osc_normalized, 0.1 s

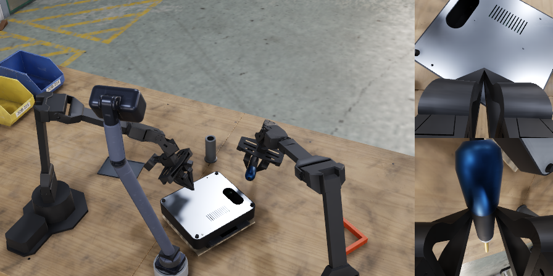R 429 -86 98, 14 31 -94, -16 94 29, 29. L 246 55 108, 1 -50 -87, -100 0 -1, 0. Camera -810 -521 1282, 70 34 -63, 42 -91 -2

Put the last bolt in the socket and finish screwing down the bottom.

[-0.043, 0.066, 0.095, 0.128, 0.132, -0.173, 0.26, 0.000, 0.000, 0.000, 0.000, 0.000, 0.000, 1.00]
